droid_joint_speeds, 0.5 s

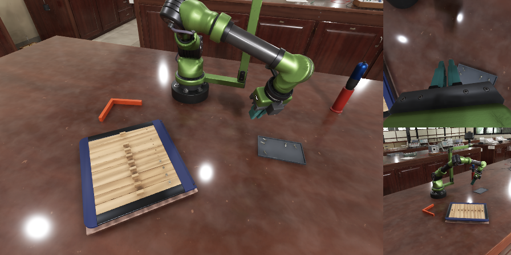R joints -4 54 70 95 -66 106 18, 217 286 110, -37 -24 -90, -52 85 -2, 11. Camera 785 231 508, -72 -20 -66, -29 96 2

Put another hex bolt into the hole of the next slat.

[-0.44, 0.13, -0.16, -0.31, -0.05, -0.60, 1.39, 0.88]
